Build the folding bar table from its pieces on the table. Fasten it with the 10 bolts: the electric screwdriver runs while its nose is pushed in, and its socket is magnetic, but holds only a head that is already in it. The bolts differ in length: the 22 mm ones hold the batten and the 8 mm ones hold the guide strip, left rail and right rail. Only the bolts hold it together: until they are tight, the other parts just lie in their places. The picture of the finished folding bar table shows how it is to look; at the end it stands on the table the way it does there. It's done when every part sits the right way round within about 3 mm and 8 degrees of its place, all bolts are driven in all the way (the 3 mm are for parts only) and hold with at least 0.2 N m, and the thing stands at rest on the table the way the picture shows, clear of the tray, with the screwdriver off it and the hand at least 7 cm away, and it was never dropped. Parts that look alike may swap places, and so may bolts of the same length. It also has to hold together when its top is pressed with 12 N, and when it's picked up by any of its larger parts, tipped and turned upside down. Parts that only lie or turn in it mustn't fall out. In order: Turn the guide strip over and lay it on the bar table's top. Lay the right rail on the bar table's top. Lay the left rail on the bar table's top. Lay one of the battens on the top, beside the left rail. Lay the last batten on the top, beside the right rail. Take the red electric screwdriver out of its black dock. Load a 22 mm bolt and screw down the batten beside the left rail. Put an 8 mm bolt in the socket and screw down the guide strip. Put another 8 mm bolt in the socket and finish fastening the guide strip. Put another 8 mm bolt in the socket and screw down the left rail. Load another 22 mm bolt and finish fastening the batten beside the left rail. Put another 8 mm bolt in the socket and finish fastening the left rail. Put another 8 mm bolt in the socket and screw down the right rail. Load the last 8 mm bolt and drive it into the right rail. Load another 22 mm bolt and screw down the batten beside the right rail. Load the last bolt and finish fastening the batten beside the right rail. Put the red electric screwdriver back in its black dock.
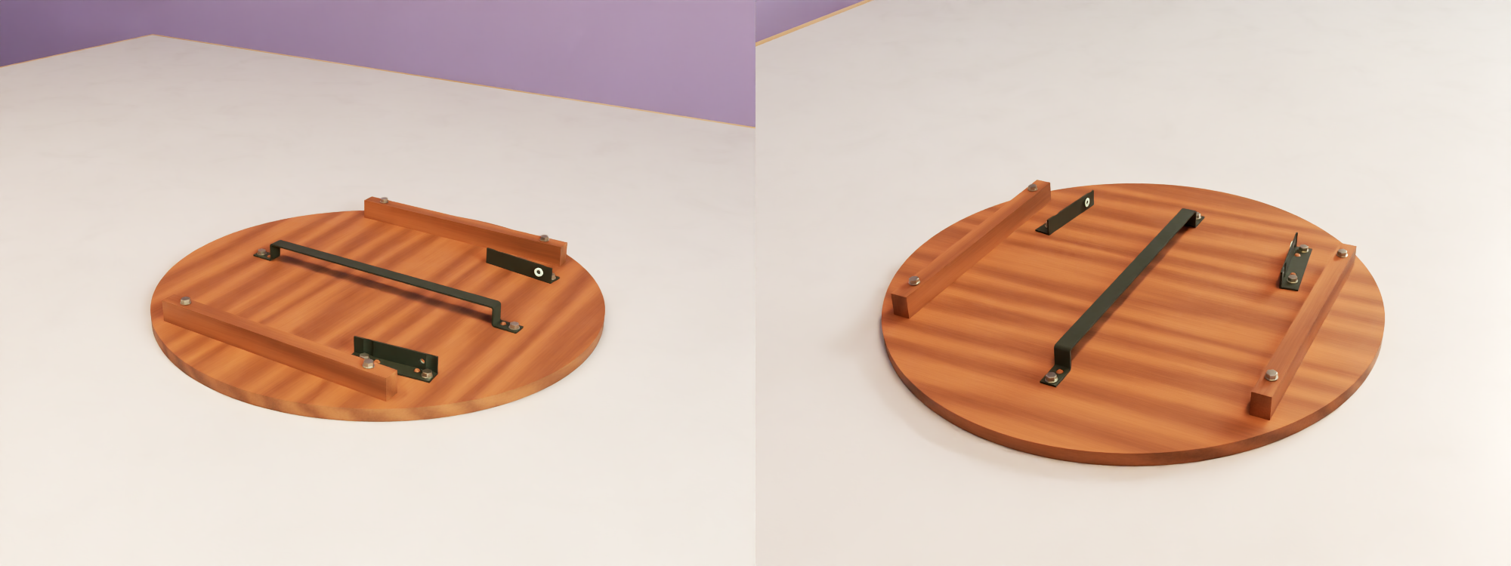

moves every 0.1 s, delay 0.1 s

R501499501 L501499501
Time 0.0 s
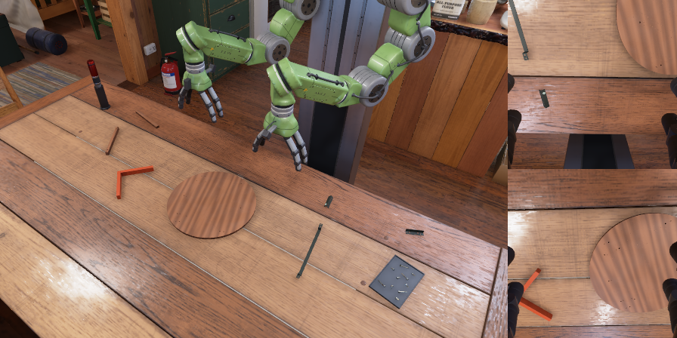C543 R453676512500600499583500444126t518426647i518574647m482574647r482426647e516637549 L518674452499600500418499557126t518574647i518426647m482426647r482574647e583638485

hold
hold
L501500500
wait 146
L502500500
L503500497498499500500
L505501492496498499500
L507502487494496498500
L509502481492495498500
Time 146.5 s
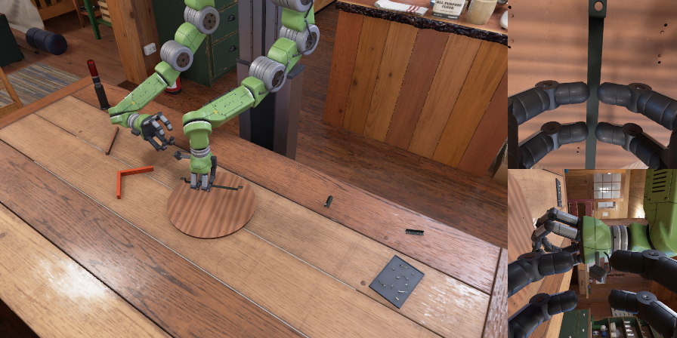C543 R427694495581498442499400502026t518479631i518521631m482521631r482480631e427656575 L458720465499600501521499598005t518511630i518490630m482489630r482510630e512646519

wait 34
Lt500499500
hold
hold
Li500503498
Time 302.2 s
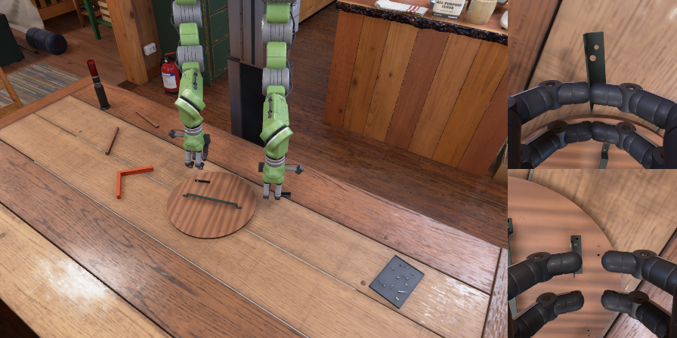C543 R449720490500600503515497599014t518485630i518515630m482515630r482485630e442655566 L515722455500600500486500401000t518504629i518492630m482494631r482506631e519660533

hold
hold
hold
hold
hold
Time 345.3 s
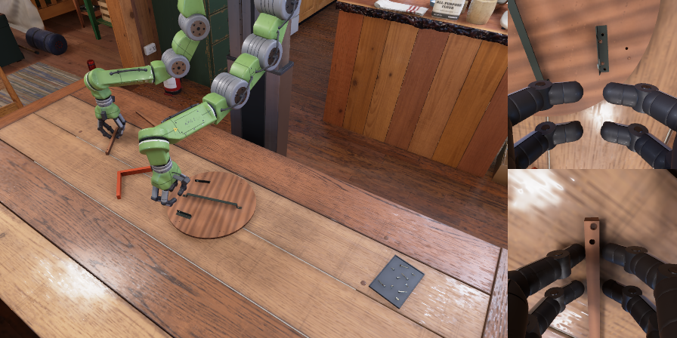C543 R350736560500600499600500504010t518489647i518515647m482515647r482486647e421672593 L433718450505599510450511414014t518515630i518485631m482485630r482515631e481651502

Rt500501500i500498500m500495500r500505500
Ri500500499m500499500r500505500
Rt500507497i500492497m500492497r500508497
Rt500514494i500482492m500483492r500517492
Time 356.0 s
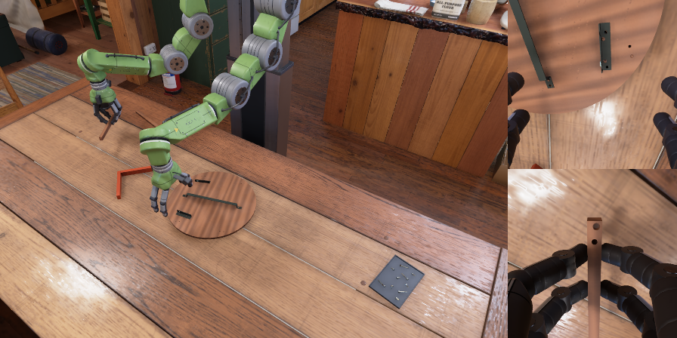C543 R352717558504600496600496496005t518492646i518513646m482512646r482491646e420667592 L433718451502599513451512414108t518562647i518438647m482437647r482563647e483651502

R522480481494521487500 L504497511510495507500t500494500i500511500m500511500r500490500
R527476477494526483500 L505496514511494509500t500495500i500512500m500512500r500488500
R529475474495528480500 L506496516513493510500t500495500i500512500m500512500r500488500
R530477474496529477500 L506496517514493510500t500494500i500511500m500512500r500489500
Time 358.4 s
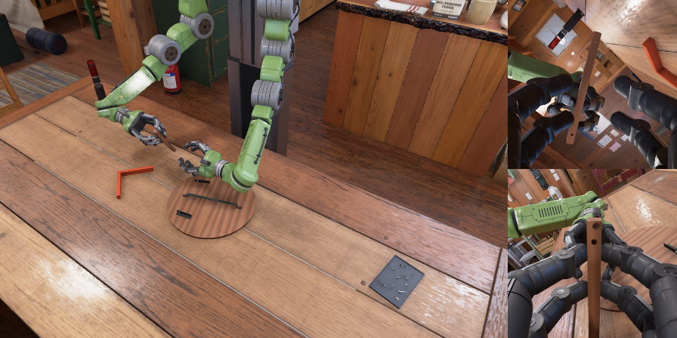C543 R420695499584508446450553431005t518492646i518512646m482512646r482491646e416654580 L442708492420509560462569438034t518525646i518476647m482475647r482525647e512666521

R512504490510504485500 L502498510506497506500
R509504494506503490500e504511500 L502500507505498504500
R504501498503502495500 Le500498499
L501499502
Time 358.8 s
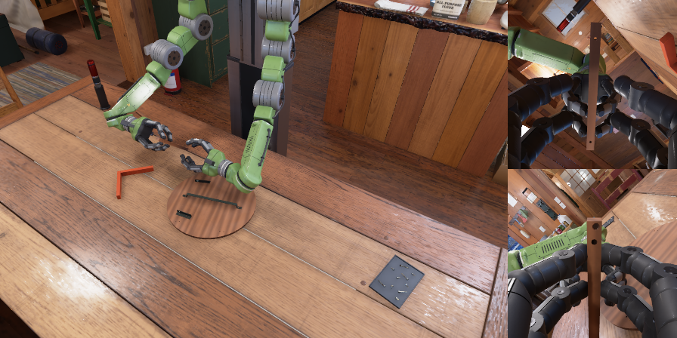C543 R424696496582500443458568440005t518492646i518512646m482512646r482491646e417657579 L443708494418500557459571442034t518525646i518476647m482475647r482525647e513667522

R500499500
hold
hold
hold
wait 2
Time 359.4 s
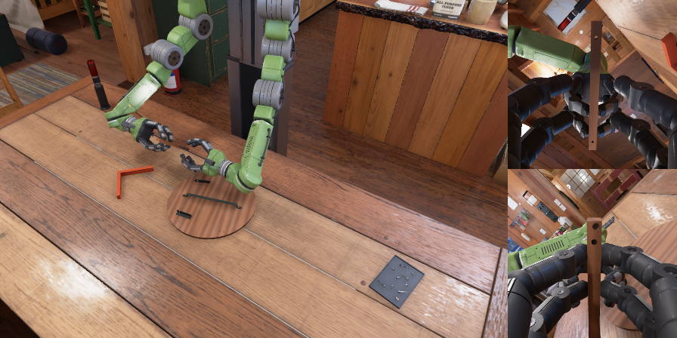C543 R424696495582500442457568440005t518492646i518512646m482512646r482491646e417656579 L443708494418500558459570442034t518525646i518476647m482475647r482525647e513667522

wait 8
L499500502
L497500503
L494500505
L490500507
L488501510500500499500
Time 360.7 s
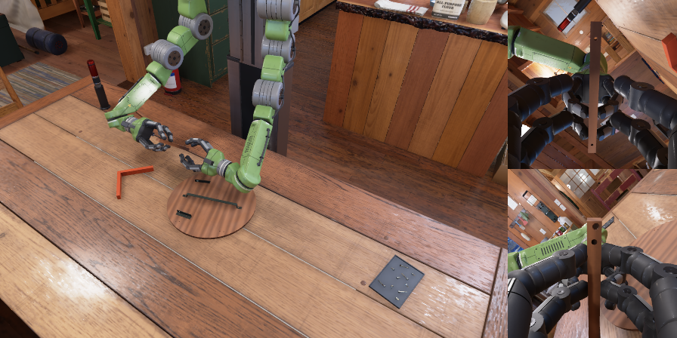C543 R424696495582500442457568440005t518492646i518512646m482512646r482491646e417656579 L441708495418500558459570442034t518525646i518476647m482475647r482525647e512667523

L486500511
L487500510
L488500509499500500500
L491500508
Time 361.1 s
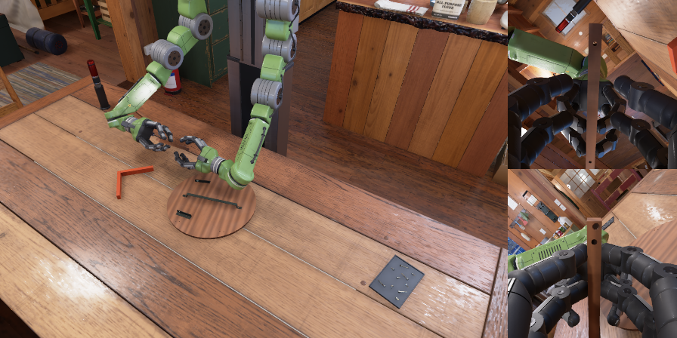C543 R424696495582500442457568440005t518492646i518512646m482512646r482491646e417656579 L436708499418501558460571442034t518525646i518476647m482475647r482525647e511668525

L493500506
L496500504
L498499502
L499499502
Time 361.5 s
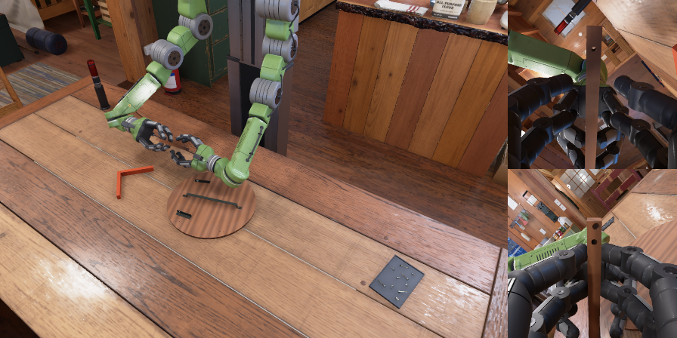C543 R424696495582500442457568440005t518492646i518512646m482512646r482491646e417656579 L432709501418501558460571442034t518525646i518476647m482475647r482525647e511668527

hold
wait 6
Lt500498500i500503500m500503500r500497500
Lt500495500i500505500m500505500r500495500
Li500505500m500505500r500495500
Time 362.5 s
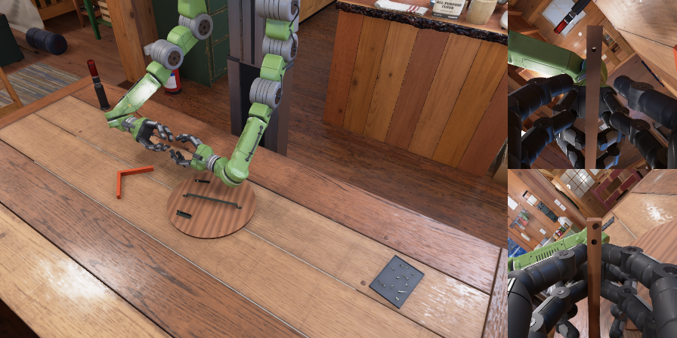C543 R424696495582500442457568440005t518492646i518512646m482512646r482491646e417656579 L432708502418501558460571442031t518524646i518477647m482476647r482524647e511668527

Lt500496500i500505500m500505500r500495500
Lt500496500i500505500m500505500r500495500
Lt500496500i500505500m500505500r500495500
Lt500496500i500505500m500505500r500495500
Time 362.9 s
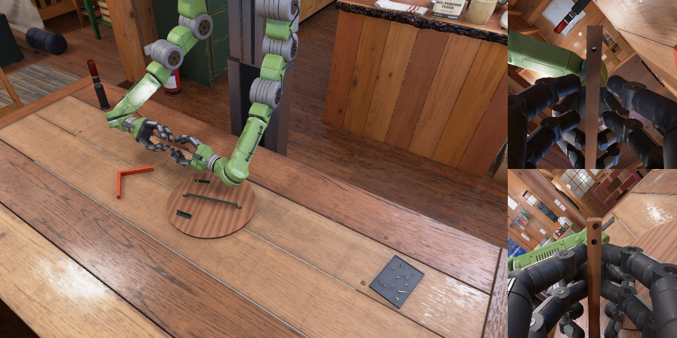C543 R424696495582500442457568440005t518492646i518512646m482512646r482491646e417656579 L432708502418501558460571442018t518518646i518484647m482483647r482517647e511668527

Lt500496500i500505500m500505500r500495500
Lt500496500i500505500m500505500r500495500
Lt500496500i500505500m500505500r500495500
Lt500496500i500501500m500505500r500499500
Lt500499500i500503499m500502499r500497499
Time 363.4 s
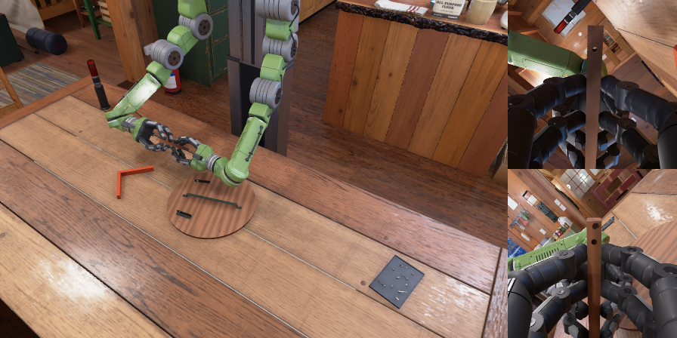C543 R424696495582500442457568440005t518492646i518512646m482512646r482491646e417656579 L432708502418501558460571442009t518512647i518488647m482488648r482513647e511668527

R501499501 Lt500493497i500513495m500512495r500487495
Lt500487493i500522489m500521489r500478489
Lt500483491i500527485m500527485r500473485
Lm500526486
hold
Lr500475486
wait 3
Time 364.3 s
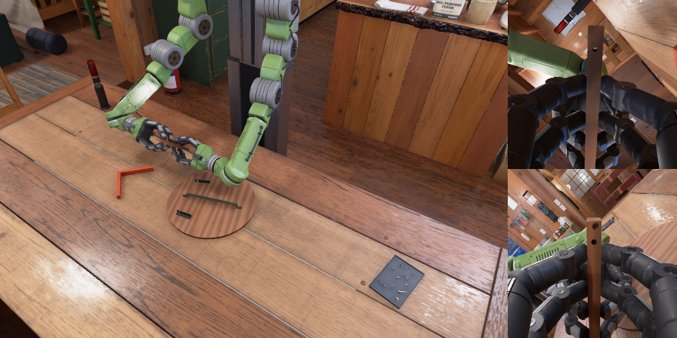C543 R424696495582500442457568440005t518491646i518512646m482512646r482491646e417656579 L432708502418501558460571442005t518511646i518490646m482489646r482510646e511668527

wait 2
Rt500512495i500482492m500483493r500517492
Rt500503499i500496499m500496499r500504499
Rt500499500i500501500m500501500r500499500
Rt500499500i500501500m500501500r500499500
Rt500498499i500501499m500501499r500498499
Rt500498499i500502499m500502499r500498499 Lr500475487
Rt500492500i500507500m500507500r500493500
Rt500487500i500512500m500512500r500488500
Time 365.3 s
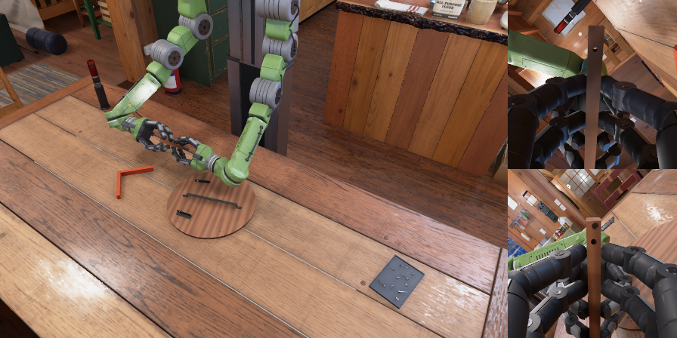C543 R424696495582500442457568440012t518488646i518516646m482515646r482487646e417656579 L432708502418501558460571442005t518511646i518490646m482489646r482510646e511668527

Rt500486500i500513500m500513500r500486500
Ri500508500m500508500r500490500
Ri500503500
hold
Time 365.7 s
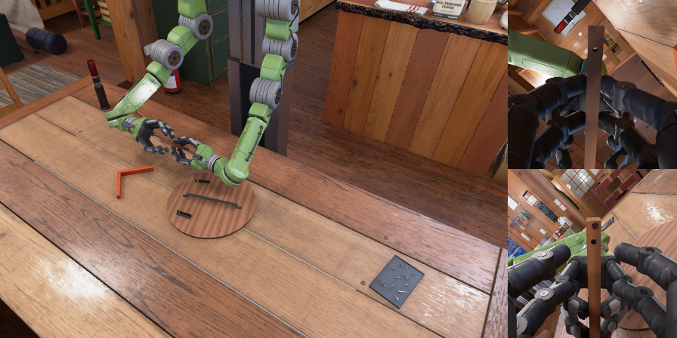C543 R424696495582500442457568440038t518473646i518528646m482527646r482475646e417656579 L432708502418501558460571442005t518511646i518490646m482489646r482510646e511668527

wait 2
R500500502
R497499503
R493499506e498504502
R487499510
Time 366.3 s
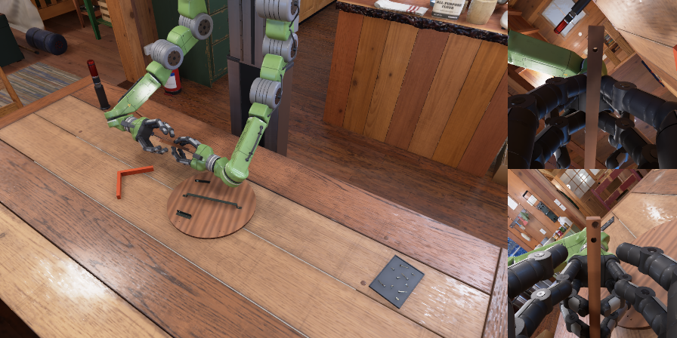C543 R422696496582500442457568440040t518472646i518528646m482528646r482473646e417657579 L432709502418501558460571442005t518511646i518490646m482489646r482510646e511668527

R483500514
R481499515e491501502
R483500514 Le499497497
R487500510e494505502
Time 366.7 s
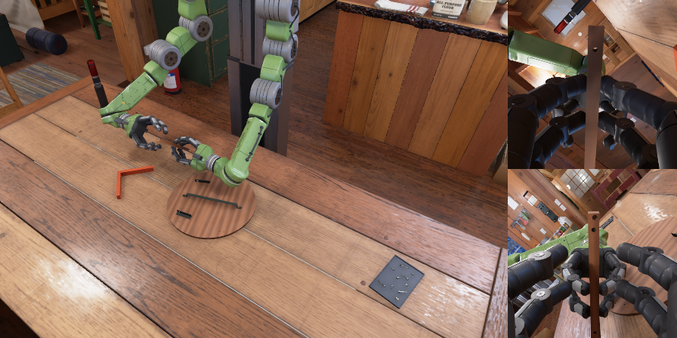C543 R415696501581500442457568440040t518472646i518528646m482528646r482473646e414657580 L432709502418502558460571442005t518511646i518490646m482489646r482510646e511669527

R492499506 Le499497497
R498500504e500506501
R500498502 L501498500500500500500
hold
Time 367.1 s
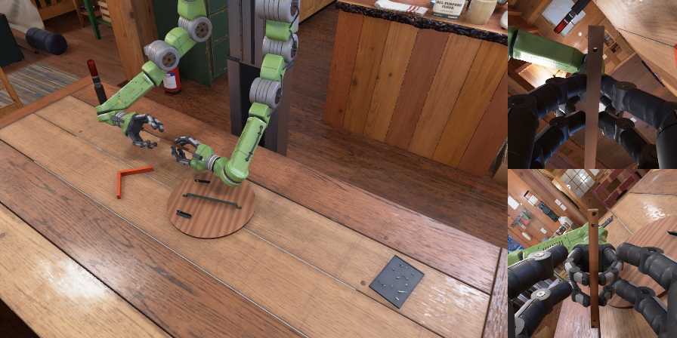C543 R412696503582500442457568440040t518472646i518528646m482528646r482473646e413658581 L432709502418501558460571442005t518511646i518490646m482489646r482510646e511668527

hold
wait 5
L501500500
L503500496498501498500m500526486
L506499490494502495500
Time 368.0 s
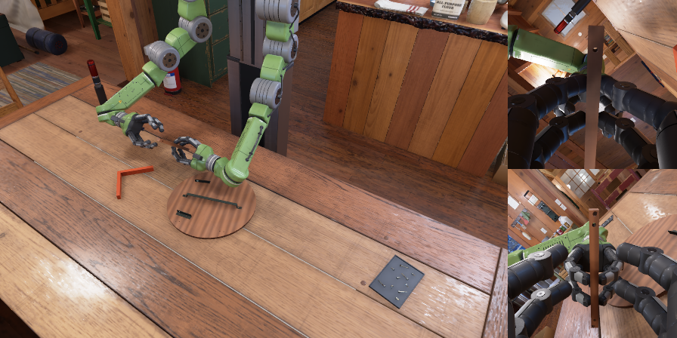C543 R412696504582500442457568440040t518472646i518528646m482528646r482473646e413659581 L432709501419502558460571442005t518511646i518490646m482489646r482510646e511668526

L510499481490503491500
L514499473486504488500
L518499465481506484500
L521499458478507480500
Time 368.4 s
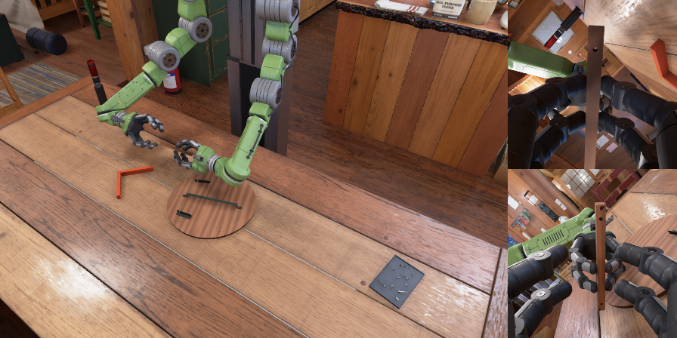C543 R412696503582500442457568440040t518472646i518528646m482528646r482473646e413659581 L437709493423522560467566433005t518511646i518490646m482489646r482510646e511665522

L523499454476507478500
L524499453475508478500
L524499453474508477500
L525500453474508477500
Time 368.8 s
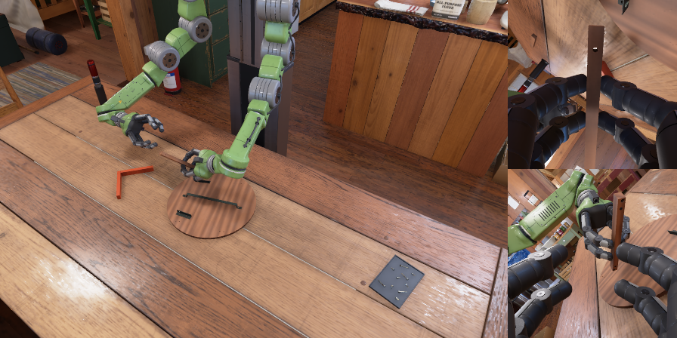C543 R412696503582500442457568440040t518472646i518528646m482528646r482473646e413659581 L447710474442562553476549416005t518511646i518490646m482489646r482510646e508659513

L524500453474508477500
L523500453474508477500
L522500454474508477500
L520500457475507479500
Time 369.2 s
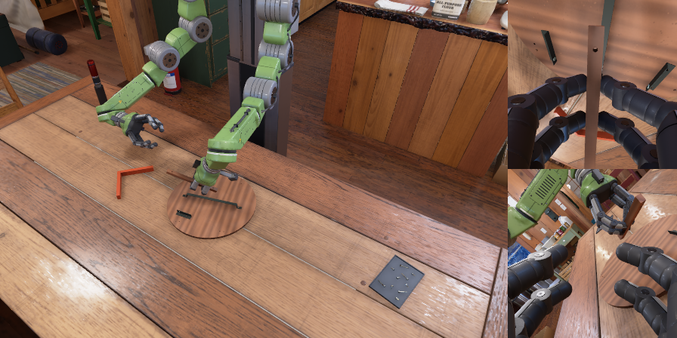C543 R413696503582500442457568440040t518472646i518528646m482528646r482473646e413659581 L457712453472591530478524405005t518511646i518490646m482489646r482510646e504657507

L517500464479506482500
L514501472483505485500
L510500481488504489500
L506500489492503493500
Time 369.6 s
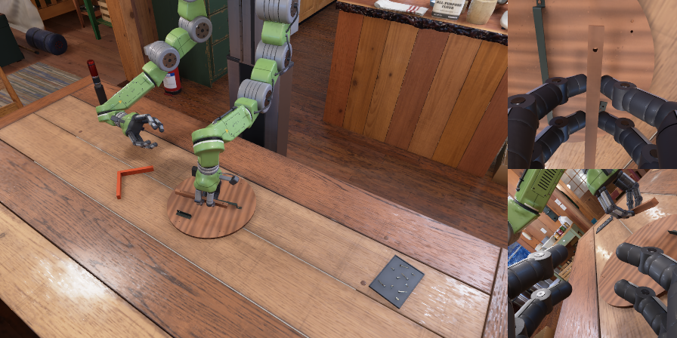C543 R412696503582500442457568440040t518472646i518528646m482528646r482473646e413659582 L464712438496600505473504404005t518511646i518490646m482489646r482510646e500658505

L503500496495501497500i500525486
hold
hold
hold
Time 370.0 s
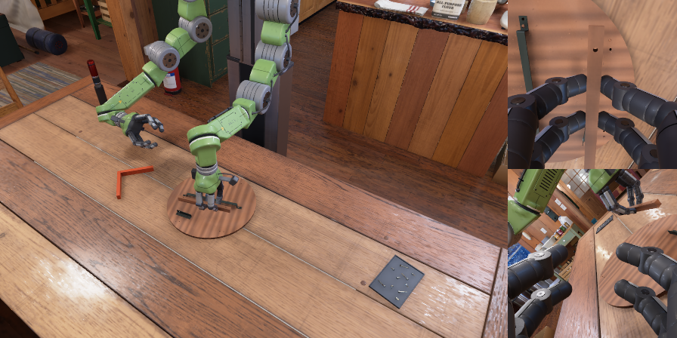C543 R412696503582500442457568440040t518472646i518528646m482528646r482473646e413659582 L466712436500600500472500404005t518511646i518490646m482489646r482510646e500659506

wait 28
Lm500526485
Lr500476487
hold
Lm500526486
hold
hold
hold
hold
hold
hold
hold
hold
L500501500
L499505500
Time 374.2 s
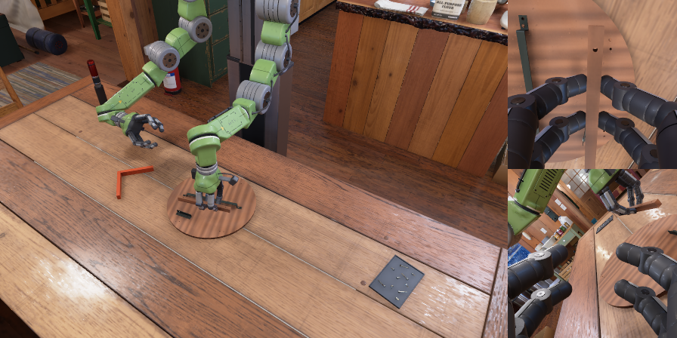C543 R412696503582500442457568440040t518472646i518528646m482528646r482473646e413659581 L465713436500600500472500404005t518511646i518490646m482490646r482510646e500659506

L497512500
L495520500500500499500
L492524499
L492526500499499499500
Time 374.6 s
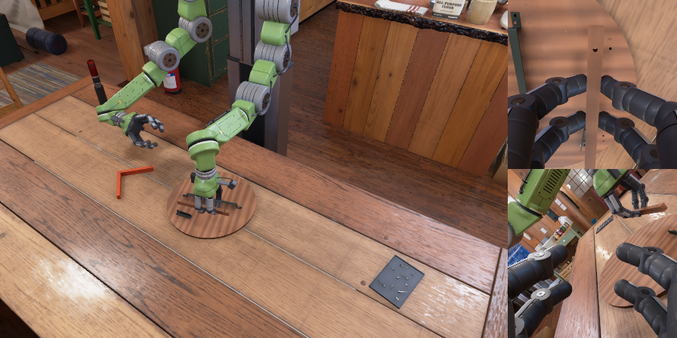C543 R413696503582500442457568440040t518472646i518528646m482528646r482473646e413659581 L464717436501600500472500404005t518511646i518490646m482490646r482510646e499660505

L493523500i500525487
L496517500
L498509500
hold
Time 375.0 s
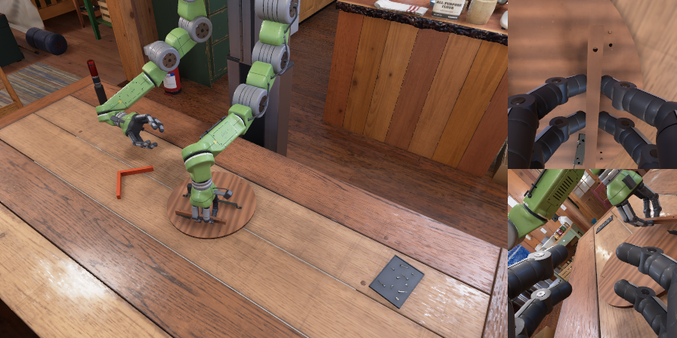C543 R412696503582500442457568440040t518472646i518528646m482528646r482473646e413659582 L461728435502600500473500404005t518511646i518490646m482490646r482510646e497662504

hold
hold
hold
hold
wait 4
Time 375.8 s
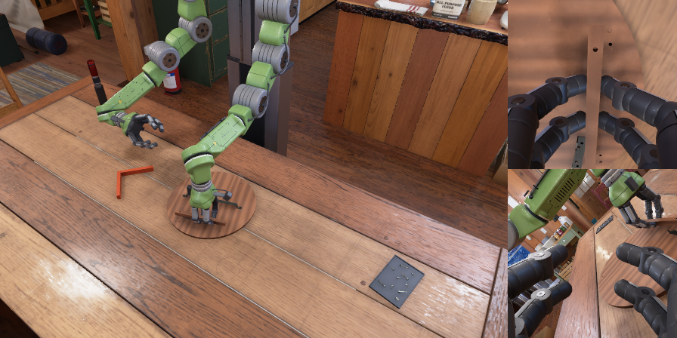C543 R412696503582500442457568440040t518472646i518528646m482528646r482473646e413659581 L461728435502600499473500404005t518511646i518490646m482490646r482510646e497662504

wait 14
L500500500
L500502499
L499503497
L499505496
L498505495
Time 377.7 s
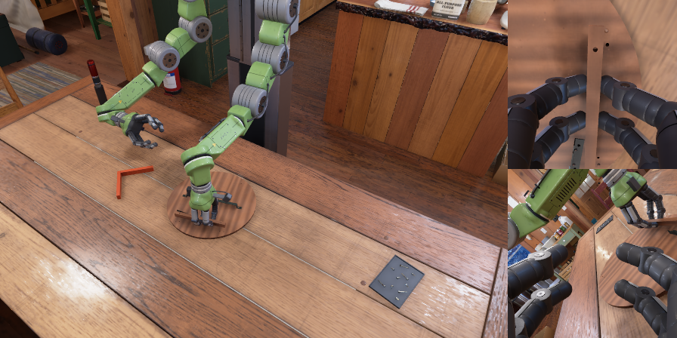C543 R412696503582500442457568440040t518472646i518528646m482528646r482473646e413659582 L460730434502600499473500404005t518511646i518490646m482490646r482510646e497661503

L499505495
L499504496
L500502498
L500501499
